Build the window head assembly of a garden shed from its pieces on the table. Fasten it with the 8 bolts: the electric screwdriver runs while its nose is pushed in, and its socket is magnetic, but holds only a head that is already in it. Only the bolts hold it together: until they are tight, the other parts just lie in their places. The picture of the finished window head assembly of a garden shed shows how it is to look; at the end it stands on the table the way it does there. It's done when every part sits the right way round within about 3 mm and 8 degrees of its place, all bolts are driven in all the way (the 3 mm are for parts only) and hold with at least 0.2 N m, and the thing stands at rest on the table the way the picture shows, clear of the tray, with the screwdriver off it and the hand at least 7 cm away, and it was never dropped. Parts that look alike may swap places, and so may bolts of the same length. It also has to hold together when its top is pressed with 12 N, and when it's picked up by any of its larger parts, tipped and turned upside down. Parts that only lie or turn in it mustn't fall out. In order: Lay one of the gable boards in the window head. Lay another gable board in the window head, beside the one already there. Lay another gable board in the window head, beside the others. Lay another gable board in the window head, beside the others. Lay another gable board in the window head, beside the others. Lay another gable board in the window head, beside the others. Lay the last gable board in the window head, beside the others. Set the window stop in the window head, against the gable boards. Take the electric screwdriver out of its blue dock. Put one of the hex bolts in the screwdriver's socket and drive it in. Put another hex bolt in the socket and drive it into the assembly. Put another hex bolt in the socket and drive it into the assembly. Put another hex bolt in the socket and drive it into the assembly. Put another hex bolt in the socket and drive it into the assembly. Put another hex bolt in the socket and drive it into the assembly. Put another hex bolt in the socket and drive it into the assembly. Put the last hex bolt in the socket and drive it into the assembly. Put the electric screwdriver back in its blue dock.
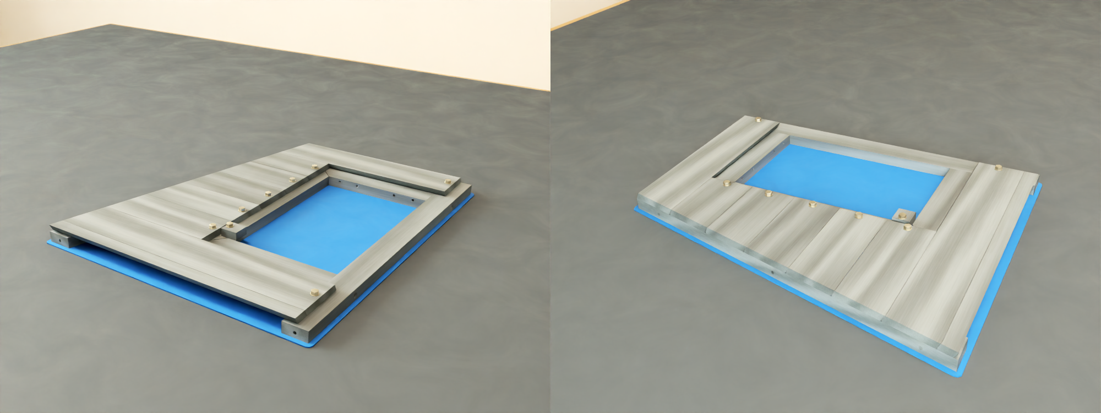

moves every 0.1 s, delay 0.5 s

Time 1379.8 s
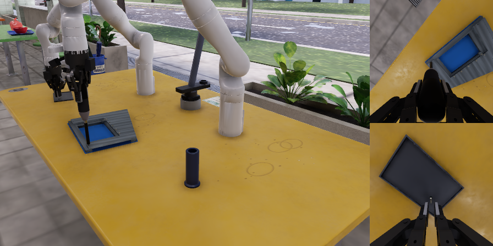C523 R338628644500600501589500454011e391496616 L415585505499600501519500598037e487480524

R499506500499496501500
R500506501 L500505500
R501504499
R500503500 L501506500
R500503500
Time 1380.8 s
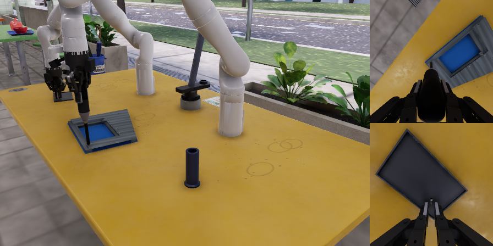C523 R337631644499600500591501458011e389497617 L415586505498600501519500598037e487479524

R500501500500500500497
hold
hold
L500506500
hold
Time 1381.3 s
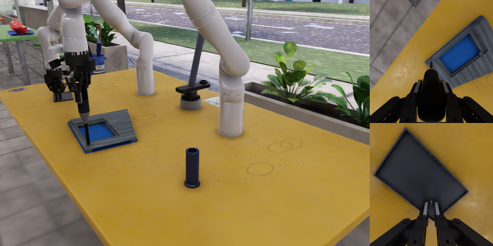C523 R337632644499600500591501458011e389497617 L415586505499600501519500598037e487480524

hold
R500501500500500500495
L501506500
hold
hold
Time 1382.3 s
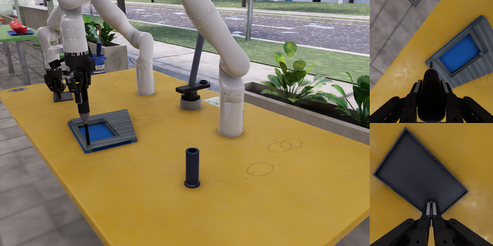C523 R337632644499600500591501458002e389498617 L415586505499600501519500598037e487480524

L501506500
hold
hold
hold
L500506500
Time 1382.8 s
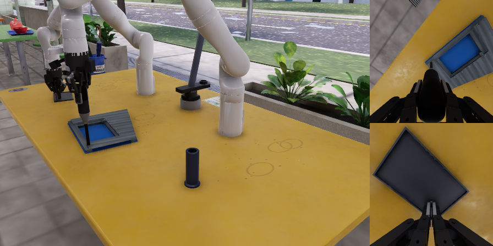C523 R337632644499600500591501458002e389498617 L415586505499600501519500598037e487480524

hold
hold
L501506500
L501506500
hold
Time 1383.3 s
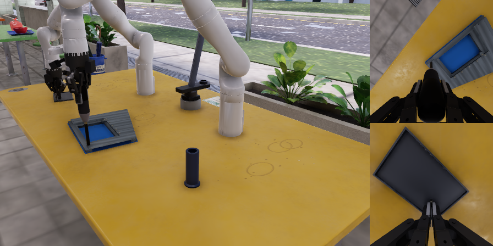C523 R337632644499600500591501458002e389498617 L415586505499600501519500598037e487480524

hold
L501507500
hold
L501506500
hold
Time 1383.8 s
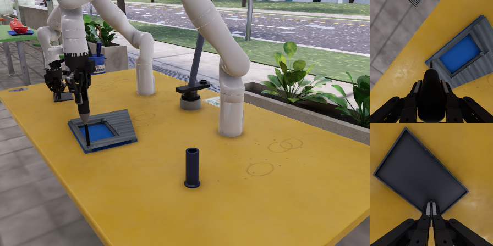C523 R337632644499600500591501458002e389498617 L415587505499600501519500598037e487480524

hold
hold
hold
L501507500
hold
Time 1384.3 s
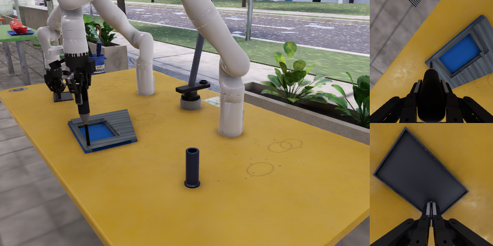C523 R337632644499600500591501458002e389498617 L415587505499600501519500598037e487480524

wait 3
R500500500
R500493500
R501485500500497499500
R501480496499488498500
R504483492498479496500
R504488490496472495500
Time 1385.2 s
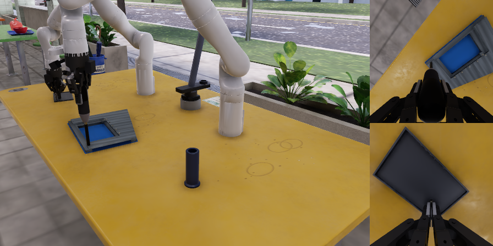C523 R337632644499600500591501458002e389498617 L415587505498600501519500598037e487480524

R505494490495469495500
R504496490494468496500
R505496489494468496500
R505496489493468496500
R506496489492468496500
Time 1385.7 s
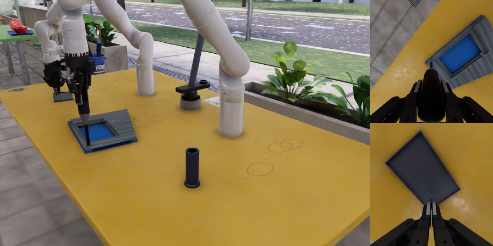C523 R339624641504600497599495485002e391492622 L415587505499600501519500598037e487480524

R506497490492469497500e489495524
R505497489491469497500
R505496490491469497500e487497528
R506496490490470498500e487498529
R505496490489471499500e488499528
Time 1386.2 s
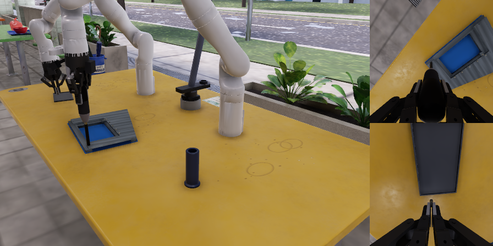C523 R342622636515598491589490545002e387490631 L415587505498600501519500598037e487480524

R505497490489471499500e487501527
R505497490488471499500e486503526
R506497489487470499500e484506531
R506496488486469499500e482508538
R505496489485470500500e481511538
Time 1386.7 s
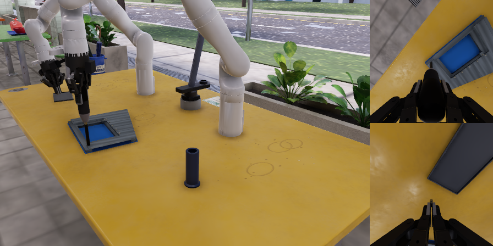C523 R345620630525596486550499587002e381488645 L415587505498600501519500598037e487480524

R504496490485472500500
R506497490485473500500
R506497489484473500500
R505497490484473501500
R505498490484473501500
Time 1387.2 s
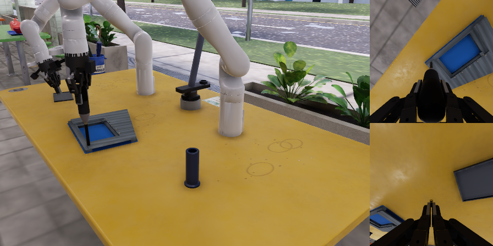C523 R348617624535592481495522597002e373491662 L415587505498600501519500598037e487480524

R505497489483474502500
R506496490482474502500
R505496490481475502500
R506497490481475502500
R505497490481475502500
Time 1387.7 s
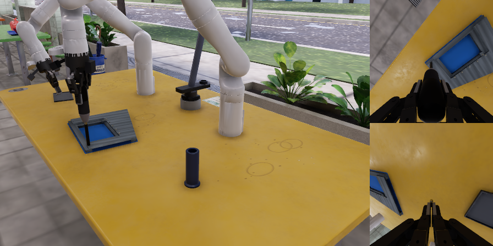C523 R351616619544586476449546573002e367497670 L415587505498600501519500598037e487480524

R505496490481476503500e487520514
R505497490480476503500
R505497490479476503500
R505496489478477503500
R505496490479479504500
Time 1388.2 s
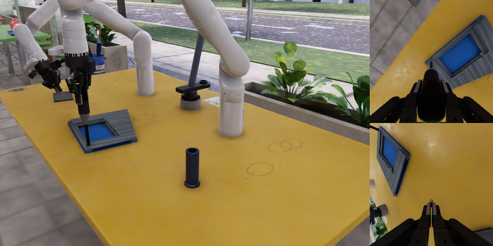C523 R353614614553579471423560522002e361505677 L415587505498600501519500598037e487480524

R505497491480480504500
R504498492483484503500
R503499494487488502500
R502499496491492501500
R502499497495495501500
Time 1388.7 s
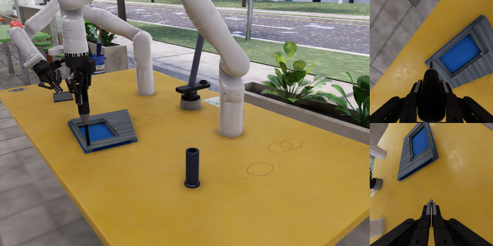C523 R356612608561572467421551465002e355516683 L415587505498600501519500598037e487480524

R501499499497497501500
R500500500499499500500
R500500500
hold
hold
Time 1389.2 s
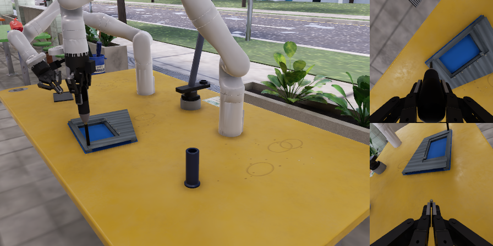C523 R357611605565567465429537440002e352522685 L415587505498600501519500598037e487480524

hold
hold
hold
L501505500
L501502500
L501499500
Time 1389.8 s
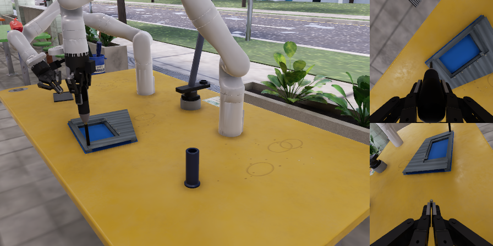C523 R357611605566567465430536439002e352523685 L415587505498600501519500598037e487480524

L500498500500499500500
L500498500500498500500
L500497500500498500500
L500496500500498500500
L500494500500498500500
L500493500500498499500
L500492500
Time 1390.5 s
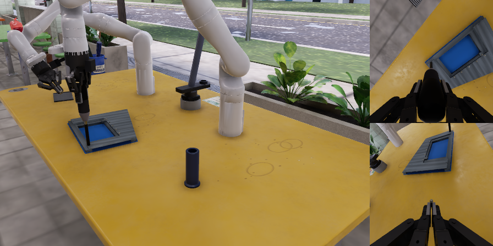C523 R357611605566567465430536439002e352522685 L415586505498600501517500599037e487480524

L500494500
L500493500
L500493500
hold
hold
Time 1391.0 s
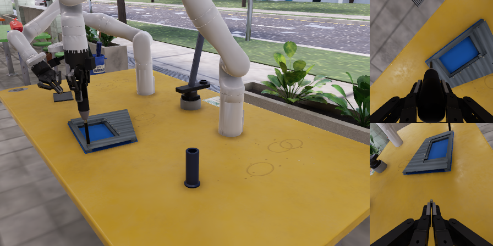C523 R357611605566567465430536439002e352522685 L415584505499600501514500599037e487479524

L500499500
hold
hold
hold
hold
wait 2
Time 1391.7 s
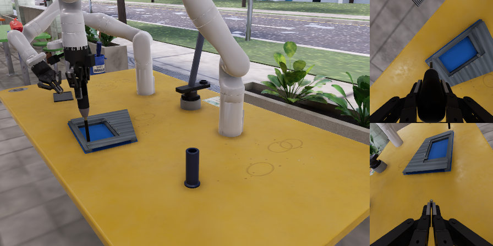C523 R357611605566567465430536439002e352522685 L415582505499600501514499599037e488479525

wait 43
L500495501
L499488502501499501500
L493483508503496501500
L485484519506490501500
L478490531510485502500
L473493538513482502500
L470493539514480501500
L469494541515480500500
L470493541515480500500
L470493540516480499500
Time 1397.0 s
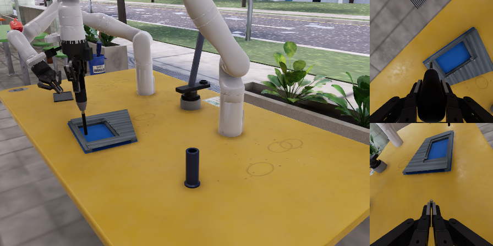C523 R357611605566567465430536439002e352522685 L411576511497600507504493600037e486480525

L469493540517480497500
L469493540517481496500
L469493540516482496500
L469493540516482495500
L470494539517483494500
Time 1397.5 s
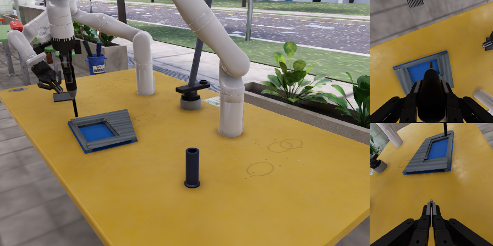C523 R357611605566567465430536439002e352522685 L395573533490595531468468589037e478487524

L472495537516485494500
L477500532513488495500
L483506526508492497500
L489510519504496499500
L494510513
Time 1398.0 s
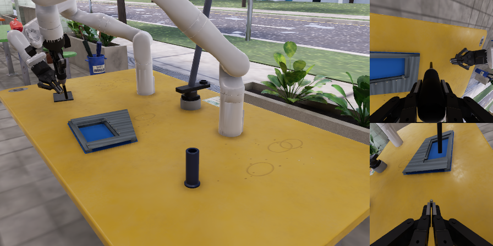C523 R357611605566567465430536439002e352522685 L380570552484584551440451563037e470495524

L497506507
L499502502
L500499501501500500500
hold
L500499499
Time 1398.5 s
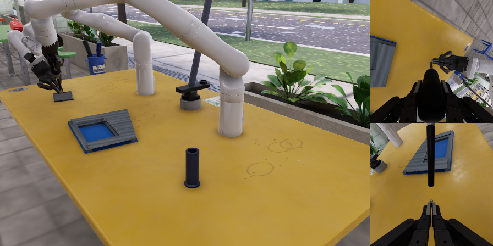C523 R357611605566567465430536439002e352522685 L369572569481575563426446541037e462504526

hold
hold
hold
hold
hold
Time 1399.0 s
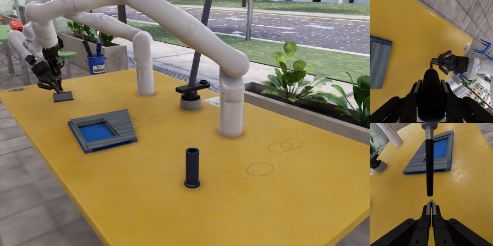C523 R357611605566567465430536439002e352522685 L369573570480574564426446540037e462504527

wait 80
L500501501
L499503502
L498504503
R500499500 L499503503
L499501502
L499501502
